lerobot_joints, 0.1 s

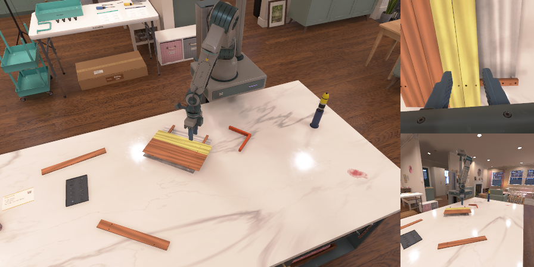R joints 26 42 -24 131 -101 -16 15, 330 -285 93, 8 -8 -99, -70 71 -11, 41. Torso joints 591. Base. Camera 1232 -591 1047, -66 25 -70, 37 93 -1
{"j1.pos": 25.6, "j2.pos": 41.9, "j3.pos": -24.0, "j4.pos": 130.8, "j5.pos": -100.9, "j6.pos": -15.9, "j7.pos": 14.6, "grip.pos": 38, "t1.pos": 590.6, "forward.pos": 0.0, "left.pos": 0.0, "turn_left.pos": 0.0}

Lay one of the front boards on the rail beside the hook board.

{"j1.pos": 25.1, "j2.pos": 41.8, "j3.pos": -23.7, "j4.pos": 131.0, "j5.pos": -100.8, "j6.pos": -15.7, "j7.pos": 14.5, "grip.pos": 38, "t1.pos": 590.6, "forward.pos": -3.9, "left.pos": 0.0, "turn_left.pos": 0.9}
